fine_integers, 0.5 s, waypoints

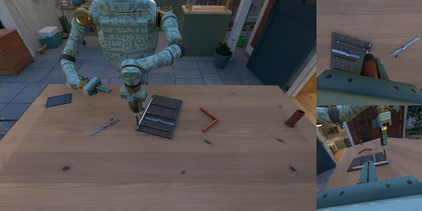R 445 -73 153, 27 96 -10, 96 -27 -1, 2. L 588 95 160, 0 0 -100, -22 -98 0, 32. Base. Camera 1119 200 690, -72 0 -69, -1 100 1
44542,-7257,15296,-14903,-11267,-13429,163,58831,9465,15975,31214,-3511,70,3156,0,0,0

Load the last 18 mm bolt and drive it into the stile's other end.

44511,-7255,15288,-14897,-11263,-13431,41,52098,2097,27649,31098,-3905,75,2162,0,1,0
